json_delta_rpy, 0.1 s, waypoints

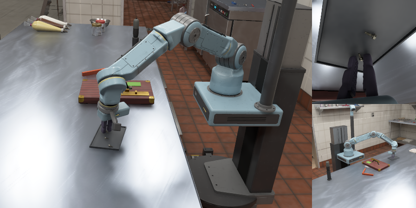R 608 381 17, 11 -17 -98, 85 52 0, 11. Base. Camera 579 1364 586, -13 -89 -43, -99 11 7

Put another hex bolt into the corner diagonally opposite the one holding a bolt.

{"arm": {"position": {"x": 0.1, "y": -0.1, "z": 4.7}}, "base": {"forward": 0.0, "left": 0.1, "turn_left": 0.0}}
